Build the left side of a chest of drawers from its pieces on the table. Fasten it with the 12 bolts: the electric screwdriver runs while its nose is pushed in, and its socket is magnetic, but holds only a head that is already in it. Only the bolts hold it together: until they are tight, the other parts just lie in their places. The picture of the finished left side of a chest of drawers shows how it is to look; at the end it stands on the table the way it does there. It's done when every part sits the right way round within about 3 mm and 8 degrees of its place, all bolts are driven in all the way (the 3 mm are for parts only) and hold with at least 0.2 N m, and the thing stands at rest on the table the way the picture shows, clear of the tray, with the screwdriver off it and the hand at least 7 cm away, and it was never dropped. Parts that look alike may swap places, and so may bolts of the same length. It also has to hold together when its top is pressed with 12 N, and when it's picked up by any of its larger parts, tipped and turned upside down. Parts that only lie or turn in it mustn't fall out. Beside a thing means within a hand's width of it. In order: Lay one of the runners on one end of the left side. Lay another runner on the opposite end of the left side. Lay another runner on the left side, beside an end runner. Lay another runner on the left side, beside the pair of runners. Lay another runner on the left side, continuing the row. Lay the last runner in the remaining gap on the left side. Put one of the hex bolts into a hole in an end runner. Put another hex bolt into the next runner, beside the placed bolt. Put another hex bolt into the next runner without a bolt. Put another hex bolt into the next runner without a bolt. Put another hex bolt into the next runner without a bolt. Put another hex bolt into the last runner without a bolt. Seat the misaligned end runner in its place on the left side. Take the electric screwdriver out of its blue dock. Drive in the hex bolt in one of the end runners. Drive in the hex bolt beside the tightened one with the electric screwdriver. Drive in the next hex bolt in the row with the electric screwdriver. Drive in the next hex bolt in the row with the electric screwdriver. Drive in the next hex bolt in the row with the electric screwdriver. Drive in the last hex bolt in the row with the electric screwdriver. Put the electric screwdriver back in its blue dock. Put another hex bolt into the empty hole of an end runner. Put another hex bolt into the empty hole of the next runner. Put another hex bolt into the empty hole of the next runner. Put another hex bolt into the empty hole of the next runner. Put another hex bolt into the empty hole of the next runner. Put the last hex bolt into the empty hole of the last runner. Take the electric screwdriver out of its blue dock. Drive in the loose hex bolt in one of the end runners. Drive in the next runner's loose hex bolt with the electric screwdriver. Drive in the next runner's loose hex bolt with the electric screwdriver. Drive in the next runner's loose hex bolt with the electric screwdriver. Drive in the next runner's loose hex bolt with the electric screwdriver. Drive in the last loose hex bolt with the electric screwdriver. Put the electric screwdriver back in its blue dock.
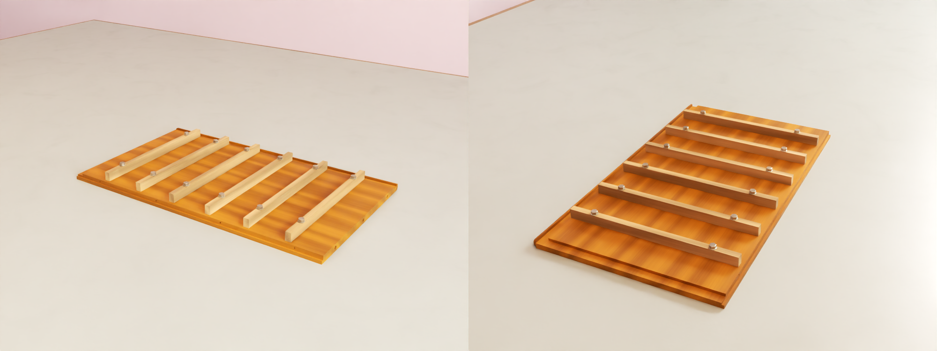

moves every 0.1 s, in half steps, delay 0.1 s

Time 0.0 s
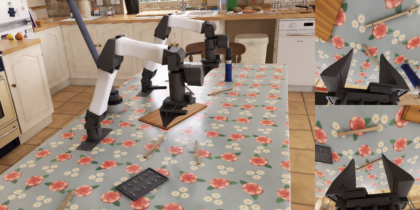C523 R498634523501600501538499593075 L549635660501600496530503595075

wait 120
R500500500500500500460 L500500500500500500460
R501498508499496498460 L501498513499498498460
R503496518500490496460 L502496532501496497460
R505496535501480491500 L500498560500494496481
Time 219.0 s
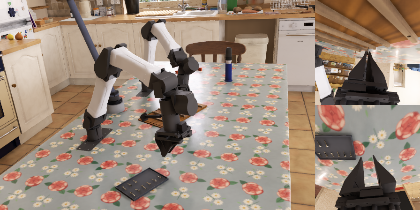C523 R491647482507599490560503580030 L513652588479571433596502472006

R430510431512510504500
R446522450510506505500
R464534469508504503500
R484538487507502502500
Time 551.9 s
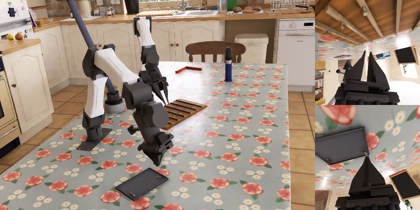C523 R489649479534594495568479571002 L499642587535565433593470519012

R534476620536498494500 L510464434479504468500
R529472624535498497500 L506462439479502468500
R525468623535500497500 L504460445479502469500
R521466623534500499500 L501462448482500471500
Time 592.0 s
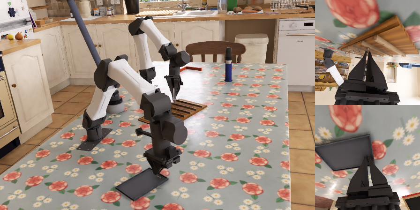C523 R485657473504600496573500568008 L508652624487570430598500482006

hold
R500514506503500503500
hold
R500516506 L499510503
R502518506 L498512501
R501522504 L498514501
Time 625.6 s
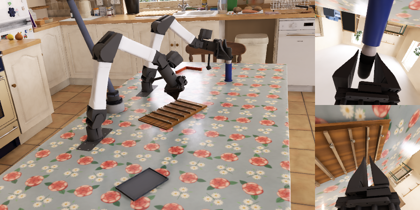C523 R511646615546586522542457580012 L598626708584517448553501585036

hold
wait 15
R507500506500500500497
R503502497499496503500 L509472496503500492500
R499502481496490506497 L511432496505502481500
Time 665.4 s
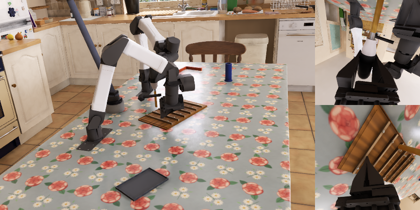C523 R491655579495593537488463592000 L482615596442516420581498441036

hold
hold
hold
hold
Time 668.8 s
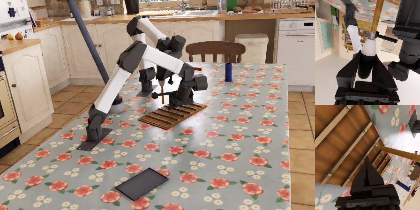C523 R501655602481579558474439575000 L492616605451517415587500450036

hold
hold
hold
hold
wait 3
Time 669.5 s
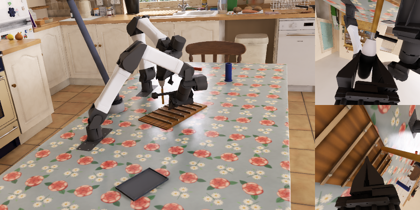C523 R501655602481579558474439575000 L492616605451517415587500450036

hold
hold
hold
L499482492
L498484490
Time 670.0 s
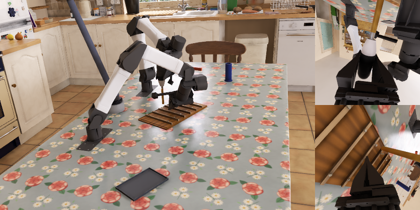C523 R501655602481579558474439575000 L492616605451517415587500450036

L496486491
L496488491
L496490491
L497492488
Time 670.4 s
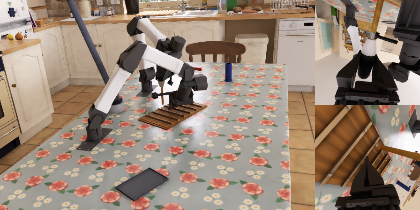C523 R501655602481579558474439575000 L491617605451517415587501450036

L496492489
L496492489
L496490491
hold
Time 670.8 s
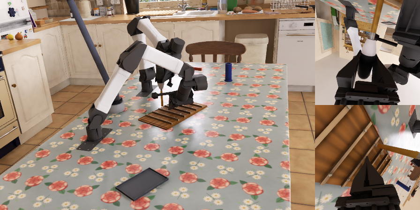C523 R501655602481579558474439575000 L490620604451517415587501450036

L499486492
L499488492491502495500
L500494494494502496500
L500496494495502498500
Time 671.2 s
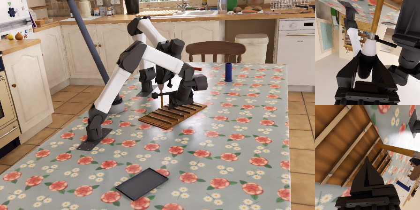C523 R501655602481579558474439575000 L490620604451517415587501450036

L499498496497500497500
L497498499
L496500501499498498500
L496504501502498499500
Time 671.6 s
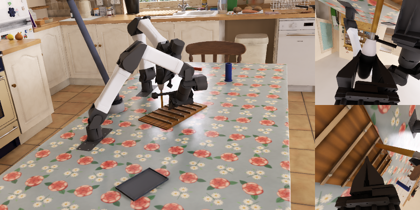C523 R501655602481579558474439575000 L490620604451517414587501451036

L496506501
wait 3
L497506503
hold
L500502500
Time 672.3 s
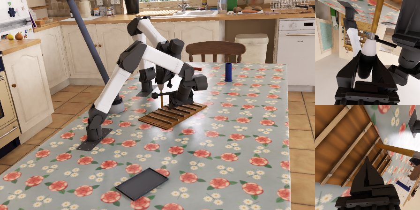C523 R501655602481579558474439575000 L490620604451517414587500451036

L506498498499500498500
L508494499497500499500
L505492502
L505494507
L499496509
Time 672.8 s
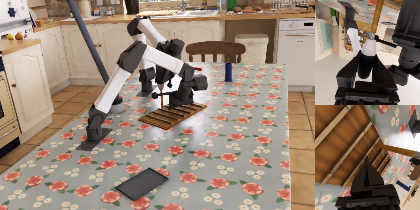C523 R501655602481579558474439575000 L490620604451517414587500450036

L497498508
L491498506500500500500
L489500500
L491504495503498501500
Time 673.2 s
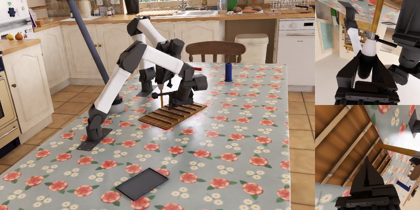C523 R501655602481579558474439575000 L490620605451517414587500451036

L492504490
L497498486499500498500
L503494486
L509494490497502499500
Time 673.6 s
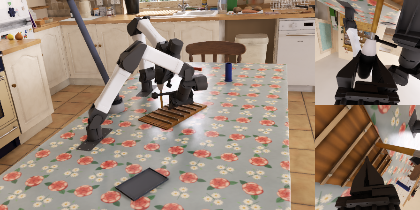C523 R501655602481579558474439575000 L490620603452517414587500451036

L511494496
L506498504
L504500509
L502502510
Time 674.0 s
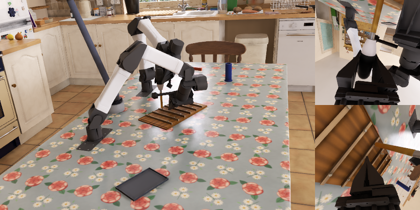C523 R501655602481579558474439575000 L490620603451517415587500450036

L500502511
L499502509500500500500
hold
hold
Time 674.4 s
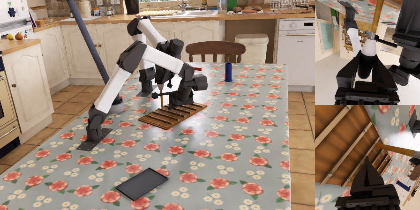C523 R501655602481579558474439575000 L490620604451517414587499450036

hold
hold
hold
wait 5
L503500503
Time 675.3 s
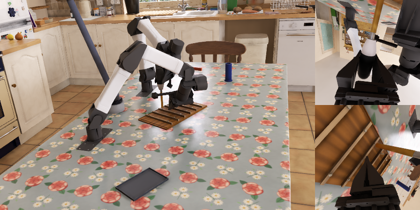C523 R501655602481579558474439575000 L490620604451517414587499450036

L510496498500500500500
L513494499
L510492503
L504494509
L500498511
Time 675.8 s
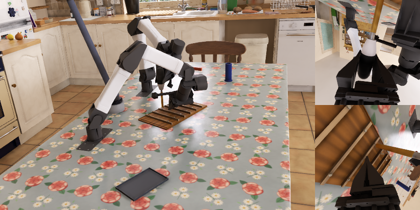C523 R501655602481579558474439575000 L490620604450517415586500450036

L495498510500498500500
L491500506
L489502500503496501500
L489508494
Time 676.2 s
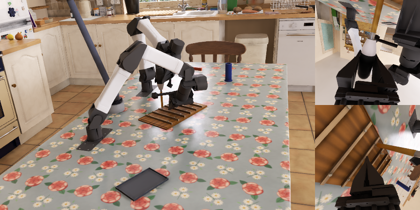C523 R501655602481579558474439575000 L490620605451517414587500450036

L490504487
L496496480500500500500
L506494483497502499500
L516494487
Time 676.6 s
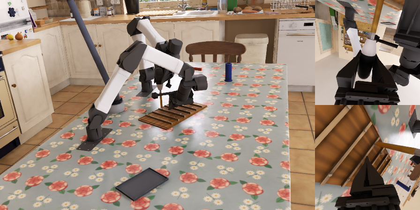C523 R501655602481579558474439575000 L489620603452517414587500451036

L516496496497502499500
L509498505
L507500512
L503500514
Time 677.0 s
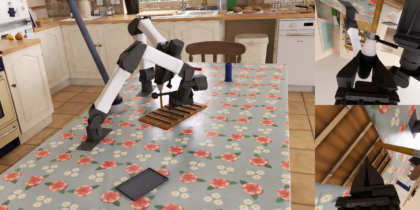C523 R501655602481579558474439575000 L490620603450517415586501449036

L501502513
hold
hold
hold
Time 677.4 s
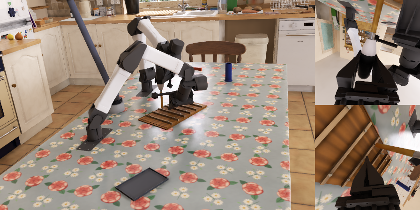C523 R501655602481579558474439575000 L490620604451517415587499450036

hold
hold
hold
hold
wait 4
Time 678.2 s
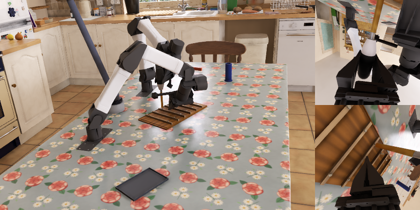C523 R501655602481579558474439575000 L490620604451517415587499450036

L500498506
L500494504497502499500
L500482500492502497500
L504466494488504492500
L506454493485504489500
L506444493483506490500
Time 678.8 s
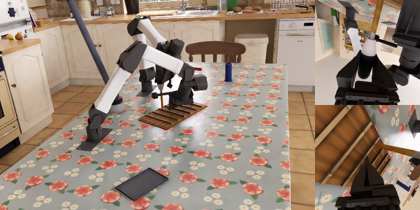C523 R501655602481579558474439575000 L490620604451517415586499450036

L508434493
L509428496
L509428501
L509430505485504489500
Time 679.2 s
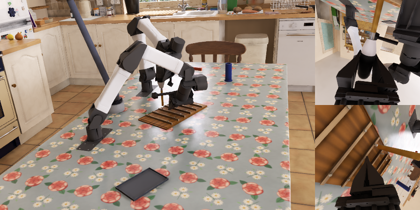C523 R501655602481579558474439575000 L491616604450516415586499450036

L509436505487504490500
L505444502
L499462498489506494500
L493486494491504495500
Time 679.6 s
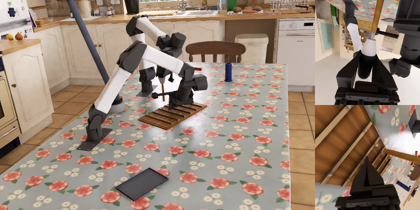C523 R501655602481579558474439575000 L492613605451517414587499450036

L493496492494504496500
L493500492
L492496490
hold
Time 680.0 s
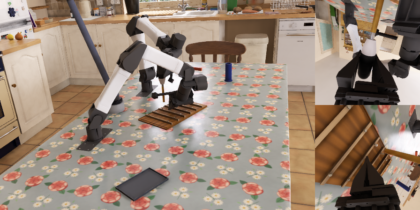C523 R501655602481579558474439575000 L492615605452518414587499451036

L496488491
hold
L499486492
hold
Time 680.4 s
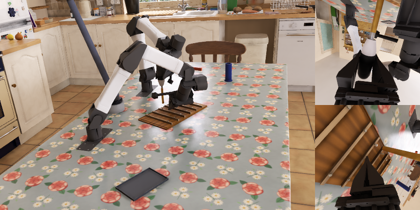C523 R501655602481579558474439575000 L491616605451518415587500450036

hold
hold
hold
hold
hold
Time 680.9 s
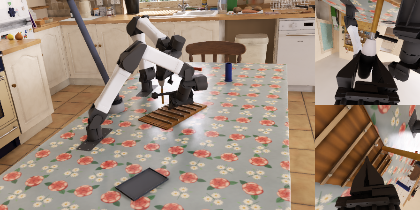C523 R501655602481579558474439575000 L491616605451518415587500450036

hold
hold
hold
hold
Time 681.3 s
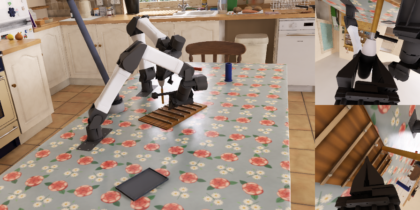C523 R501655602481579558474439575000 L491616605451518415587500450036

hold
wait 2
L501484491
L498486490
L498488490
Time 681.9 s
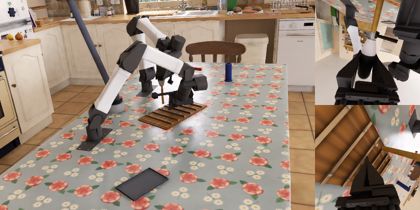C523 R501655602481579558474439575000 L491617605451518415587500450036

L496490491
L496490491
L496490489
L497490488
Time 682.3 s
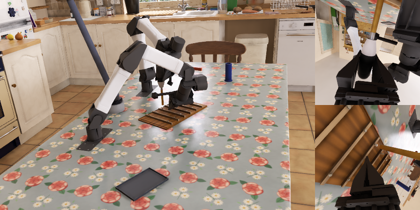C523 R501655602481579558474439575000 L491618605451518415587500450036

L497492488
L496490491
hold
L499486492490502495500
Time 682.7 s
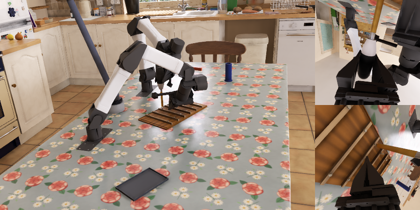C523 R501655602481579558474439575000 L490620604451518415587500450036

L500490494492502497500
L500494494494502496500
L499496496497502497500
L500502496497500499500
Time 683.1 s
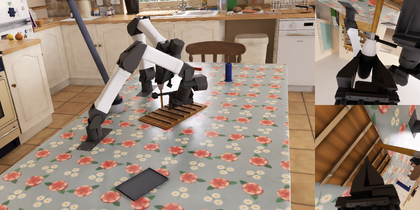C523 R501655602481579558474439575000 L490620604451518415587501450036

L501506497
L501508497500498500500
L497510499
L500512500503498501500
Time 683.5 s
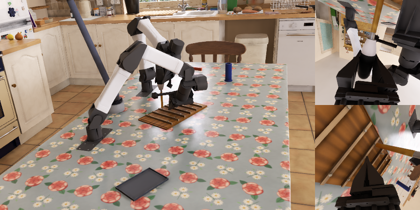C523 R501655602481579558474439575000 L490620604451517414587500451036

hold
hold
hold
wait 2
L504506500502500499500
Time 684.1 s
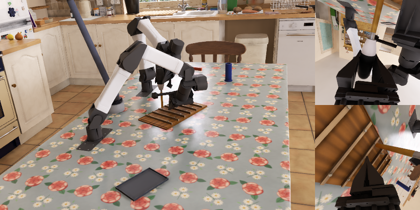C523 R501655602481579558474439575000 L490620604452517414587500451036

L508498499499500498500
L508492499499502496500
L507488502497500497500
L504490505497500499500
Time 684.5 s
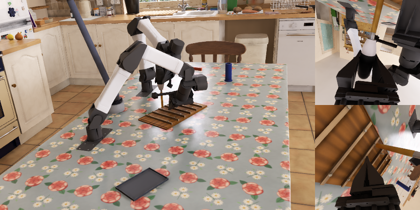C523 R501655602481579558474439575000 L490620604451518415587499450036

L500498511500500500500
L495500510
L493500505500498500500
L491504499503496501500
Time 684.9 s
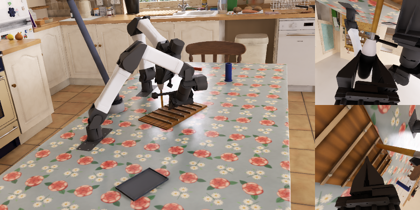C523 R501655602481579558474439575000 L490620605451517415587499450036

L492510497503498503500
L494506491
L500496485500500500500
L506494487
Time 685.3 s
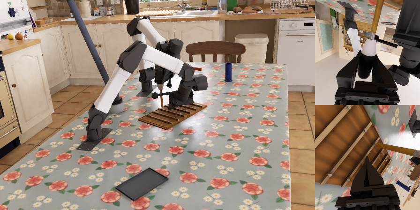C523 R501655602481579558474439575000 L490620604452518414587499451036

L511496489
L507498497497502499500
L501500504
L498502507497502499500
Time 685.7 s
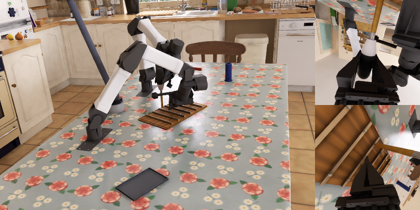C523 R501655602481579558474439575000 L490620603452518414587501451036

L497502510
L495502510
hold
L498502507
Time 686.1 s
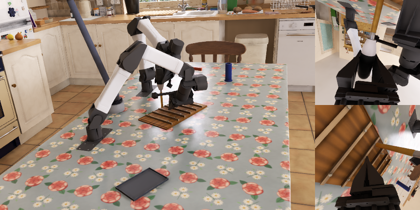C523 R501655602481579558474439575000 L490620604451518414587500450036

hold
hold
hold
hold
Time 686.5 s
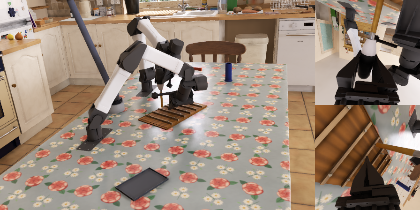C523 R501655602481579558474439575000 L490620604451518414587500451036

hold
hold
hold
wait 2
L500512504505500502500
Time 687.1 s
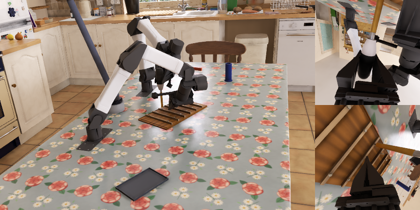C523 R501655602481579558474439575000 L490621604451518414587500451036

L502524506511496506500
L503542512519494510500
L503560518526490516500
L498580527533488519500
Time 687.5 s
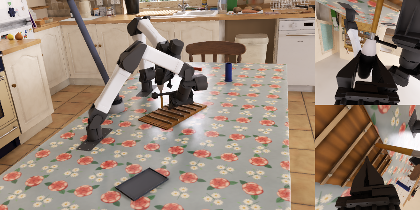C523 R501655602481579558474439575000 L490621604451518415587499450036

L495596536539486523500
L492602540542486524500
L492604540544484525500
L492604540
